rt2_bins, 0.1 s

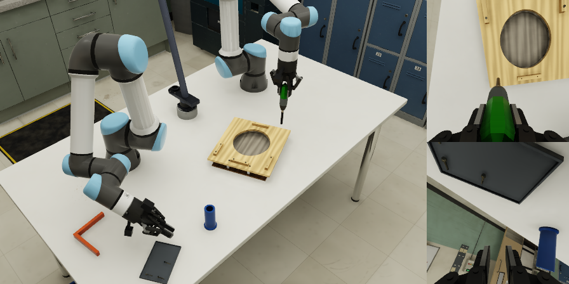R 554 -562 110, 70 43 -56, -66 69 -30, 20. L 457 154 273, 2 -2 -100, -97 -26 -1, 30. Camera 1286 -1002 1202, -56 51 -65, 69 72 -3

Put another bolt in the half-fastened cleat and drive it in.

0 128 120 126 136 134 118 195 128 128 128 128 128 128 200
